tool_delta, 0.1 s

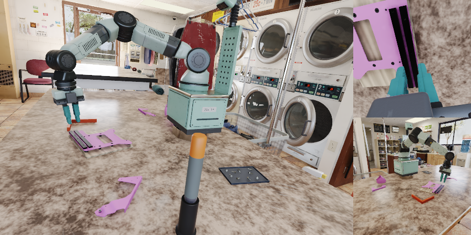R -381 263 725, 10 99 9, -73 13 -67, 20. Camera 371, 3 28 96, 99 -10 0

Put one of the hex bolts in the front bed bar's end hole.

R503499500500500499500
